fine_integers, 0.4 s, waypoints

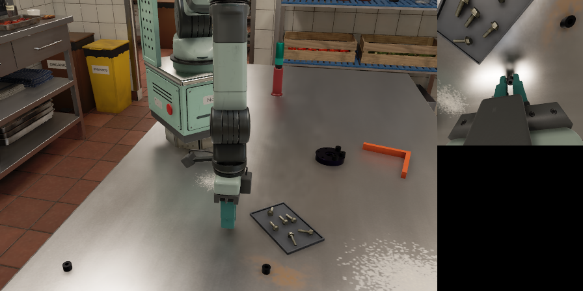R -167 -450 789, 0 -1 -100, -64 -77 1, 15. Camera -540 -1012 1318, 47 76 -46, 85 -53 0
-16700,-45023,78929,29469,-10682,-27,1541

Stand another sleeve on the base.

-14102,-44355,82239,29483,-10674,-27,33
